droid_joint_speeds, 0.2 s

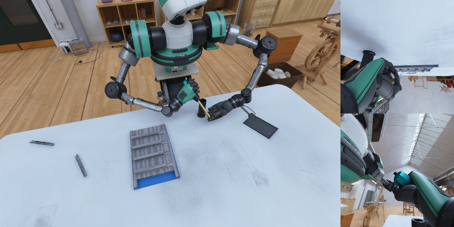R joints 31 41 -57 109 -17 60 93, 269 50 181, -54 83 -14, 24 31 92, 0, tips 36 65 102, 20 36 70, 5 34 70, -9 30 67, -20 28 66. L joints 69 64 -89 108 -32 36 -63, 456 58 97, 37 -91 16, 40 32 86, 0, tips 18 -40 106, 20 -53 108, 7 -45 63, -10 -43 56, -22 -42 51. Torso joints 210. Base. Camera 956 -221 694, -70 12 -71, 21 98 -5

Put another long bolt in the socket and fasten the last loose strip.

[0.00, 0.00, 0.00, 0.00, 0.00, 0.00, 0.00, 1.00, 0.000, 0.000, 0.000, 0.000, 0.000, 0.000, 0.000, 0.000, 0.000, 0.000, 0.000, 0.000, 0.000, 0.000, 0.000, 0.01, 0.00, 0.00, 0.01, -0.01, -0.01, 0.02, 1.00, 0.000, 0.000, 0.000, 0.000, 0.000, 0.000, 0.000, 0.000, 0.000, 0.000, 0.000, 0.000, 0.000, 0.000, 0.000, 0.000, 0.000, 0.000, 0.00]
